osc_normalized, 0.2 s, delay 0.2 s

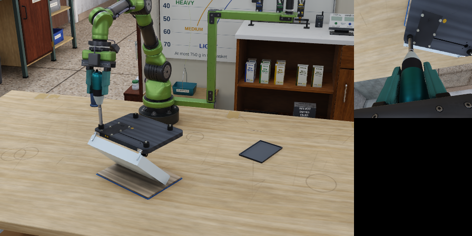R 491 -44 304, 27 -1 -96, 1 100 0, 39. Camera 1824 575 840, -88 -24 -40, -26 97 -1

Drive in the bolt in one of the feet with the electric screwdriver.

[-0.002, 0.001, -0.019, 0.000, 0.000, 0.000, 0.37]
